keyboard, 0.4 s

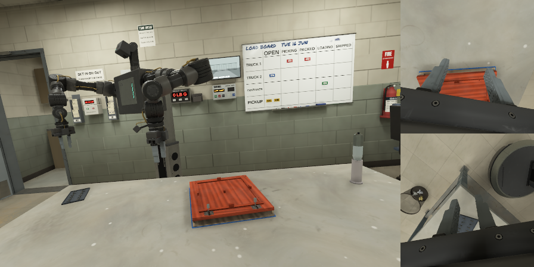R -857 196 1141, 0 100 -1, 60 1 80, 28. L -194 219 788, 0 100 0, 21 0 98, 60. Base. Camera 428, -1 16 99, 100 9 0

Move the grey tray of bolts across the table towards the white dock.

R> a6 f2 w73 L> a85 f17 w22 e10 z11
